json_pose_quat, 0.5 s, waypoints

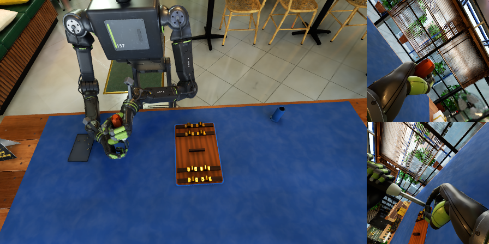R 537 -6 125, 7 100 6, 100 -7 0, 0, tips 18 39 106, 20 51 108, 7 45 63, -10 42 57, -22 41 52. L 567 -46 305, 61 -78 14, -78 -62 -6, 0, tips 35 -64 102, 20 -38 68, 6 -36 68, -9 -32 64, -22 -30 62. Base. Camera 860 225 824, -53 0 -85, 4 100 -2
{"right": {"position": [0.537, -0.006, 0.125], "rotation": [0.498, -0.502, -0.464, -0.533], "gripper": 0.000, "thumb": [0.018, 0.039, 0.106], "index": [0.020, 0.051, 0.108], "middle": [0.007, 0.045, 0.063], "ring": [-0.010, 0.042, 0.057], "little": [-0.022, 0.041, 0.052]}, "left": {"position": [0.567, -0.046, 0.305], "rotation": [0.309, 0.579, -0.306, 0.690], "gripper": 0.000, "thumb": [0.035, -0.064, 0.102], "index": [0.020, -0.038, 0.068], "middle": [0.006, -0.036, 0.068], "ring": [-0.009, -0.032, 0.064], "little": [-0.022, -0.030, 0.062]}, "base": [0.000, 0.000, 0.000]}

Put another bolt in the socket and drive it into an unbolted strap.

{"right": {"thumb": [0.019, 0.044, 0.104], "index": [0.020, 0.048, 0.106], "ring": [-0.011, 0.042, 0.057], "little": [-0.021, 0.041, 0.052]}, "left": {"position": [0.572, -0.041, 0.305], "rotation": [0.266, 0.603, -0.265, 0.704], "thumb": [0.035, -0.066, 0.102], "index": [0.021, -0.048, 0.058], "middle": [0.005, -0.046, 0.058], "ring": [-0.011, -0.043, 0.053], "little": [-0.022, -0.040, 0.047]}}
